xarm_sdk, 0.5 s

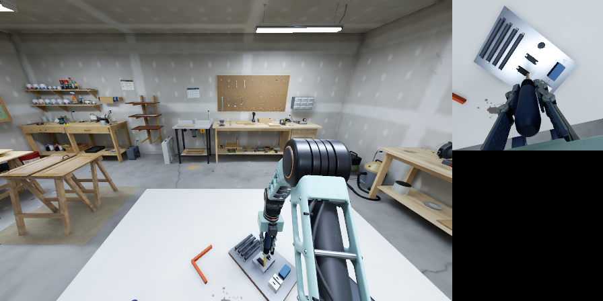R 496 -53 179, 0 0 -100, 0 -100 0, 29. Base. Camera 12 135 851, 93 0 -37, 0 -100 0
arm.set_servo_cartesian([495.7, -53.1, 179.1, 179.9, 0.1, 0.1])
arm.set_gripper_position(180)
base.move(0.0, 0.0, 0.0)

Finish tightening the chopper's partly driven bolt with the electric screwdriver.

arm.set_servo_cartesian([495.7, -53.1, 186.1, 179.9, -0.1, 0.1])
arm.set_gripper_position(94)
base.move(0.0, -0.1, 0.0)
